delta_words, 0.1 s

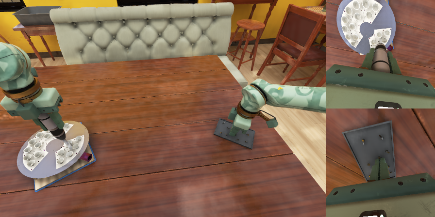R 282 527 381, -5 100 2, -44 0 -90, 2. L -329 373 296, 0 100 1, 99 0 15, 32. Base. Head -8 46. Camera 1302, 0 71 70, 100 0 0

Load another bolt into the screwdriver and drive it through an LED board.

R down 1 tipaway 0 close 2 L down 4 tipaway 0 close 10 B500500500
